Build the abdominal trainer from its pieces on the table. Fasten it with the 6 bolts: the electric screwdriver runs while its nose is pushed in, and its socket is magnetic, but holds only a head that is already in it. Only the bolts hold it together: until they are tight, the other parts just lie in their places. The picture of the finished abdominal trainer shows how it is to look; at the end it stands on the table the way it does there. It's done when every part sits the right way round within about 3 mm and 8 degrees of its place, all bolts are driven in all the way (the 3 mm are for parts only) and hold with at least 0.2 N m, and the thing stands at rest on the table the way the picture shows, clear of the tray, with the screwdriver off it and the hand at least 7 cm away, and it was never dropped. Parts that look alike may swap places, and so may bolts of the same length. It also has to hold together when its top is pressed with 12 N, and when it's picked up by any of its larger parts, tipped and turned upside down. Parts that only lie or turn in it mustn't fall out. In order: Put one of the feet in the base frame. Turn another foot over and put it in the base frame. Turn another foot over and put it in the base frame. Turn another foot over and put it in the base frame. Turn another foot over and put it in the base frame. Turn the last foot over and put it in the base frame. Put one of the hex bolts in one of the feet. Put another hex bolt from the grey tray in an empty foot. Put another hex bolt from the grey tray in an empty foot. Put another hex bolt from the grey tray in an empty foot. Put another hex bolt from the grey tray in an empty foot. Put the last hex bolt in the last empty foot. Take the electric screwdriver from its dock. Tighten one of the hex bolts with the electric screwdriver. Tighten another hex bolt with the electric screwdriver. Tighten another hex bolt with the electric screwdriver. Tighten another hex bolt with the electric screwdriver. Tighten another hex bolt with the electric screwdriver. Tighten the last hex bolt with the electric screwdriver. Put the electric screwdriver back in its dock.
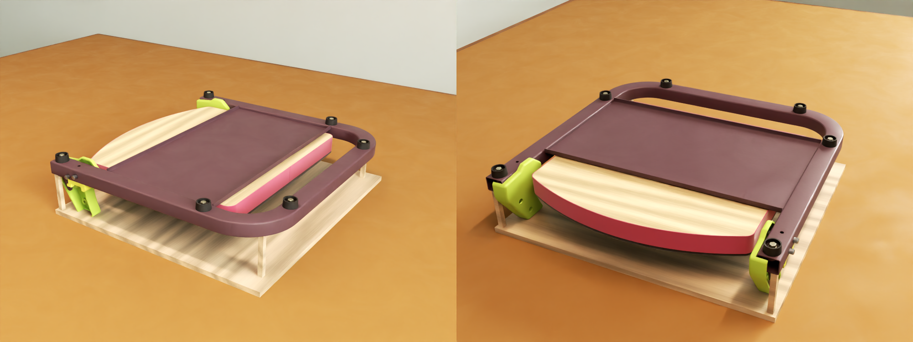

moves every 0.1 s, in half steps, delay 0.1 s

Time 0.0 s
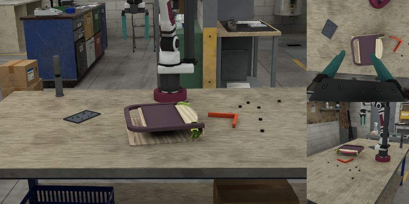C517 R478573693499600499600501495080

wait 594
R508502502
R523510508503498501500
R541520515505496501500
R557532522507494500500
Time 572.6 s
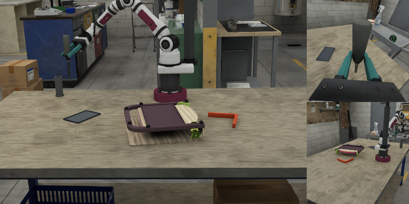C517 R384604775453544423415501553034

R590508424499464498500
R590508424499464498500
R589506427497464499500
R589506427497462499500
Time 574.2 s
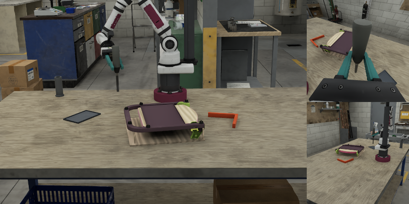C517 R458609715538543418409502459034

R585500435500466500500
R578502439499468498500
R570504445497472499500
R562506455497478499500
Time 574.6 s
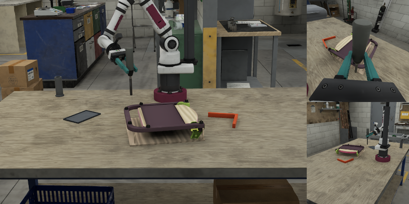C517 R475609702556544429421502439034

R554504462499482498500
R540502470499484498500
R531504477500488500500
R516504488498494501500
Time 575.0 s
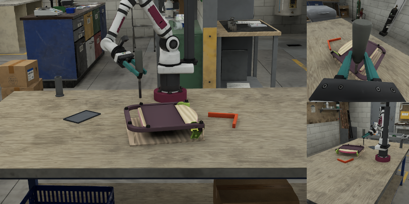C517 R485610694565543437430502429034

R506502494
hold
R500498500
hold
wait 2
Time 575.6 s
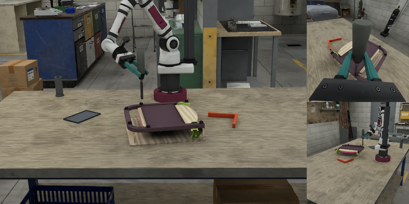C517 R487611693565543438431501428034

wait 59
R498500501
R498504501
R496506500
R495506499
R494506501
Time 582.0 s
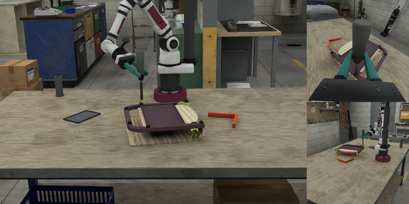C517 R486612693565543438431501428034

R495506503
R497506502
R498506501
hold
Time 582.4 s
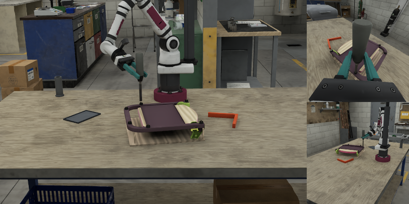C517 R485613694565543438431501428034

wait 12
R501498497
hold
hold
hold
